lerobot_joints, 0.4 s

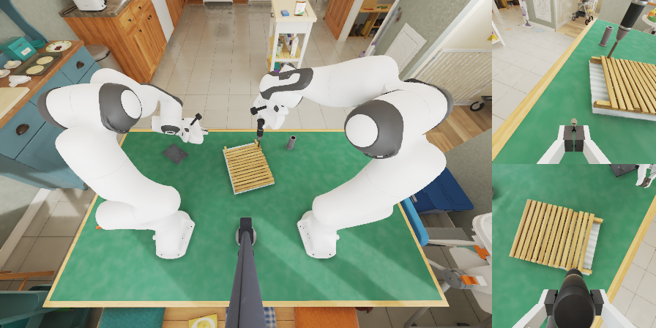R joints 6 6 18 123 31 58 -115, 524 -82 1019, -23 41 -88, 87 50 0, 36. L joints -15 19 14 134 85 53 41, 571 243 894, 23 -83 -50, -93 -34 14, 2. Head 0 60. Camera -94 0 1656, 50 0 -87, 0 -100 0
{"right_j1.pos": 6.1, "right_j2.pos": 6.4, "right_j3.pos": 17.6, "right_j4.pos": 123.4, "right_j5.pos": 30.9, "right_j6.pos": 57.9, "right_j7.pos": -114.6, "right_grip.pos": 46, "left_j1.pos": -14.7, "left_j2.pos": 19.3, "left_j3.pos": 14.1, "left_j4.pos": 134.2, "left_j5.pos": 85.1, "left_j6.pos": 53.1, "left_j7.pos": 41.4, "left_grip.pos": 2, "pan.pos": -0.1, "tilt.pos": 60.0}

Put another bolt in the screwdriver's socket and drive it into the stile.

{"right_j1.pos": 6.3, "right_j2.pos": 6.6, "right_j3.pos": 17.7, "right_j4.pos": 123.9, "right_j5.pos": 30.8, "right_j6.pos": 56.9, "right_j7.pos": -114.7, "right_grip.pos": 33, "left_j1.pos": -15.4, "left_j2.pos": 25.9, "left_j3.pos": 19.0, "left_j4.pos": 130.6, "left_j5.pos": 97.5, "left_j6.pos": 65.1, "left_j7.pos": 25.5, "left_grip.pos": 0, "pan.pos": -0.1, "tilt.pos": 60.1}
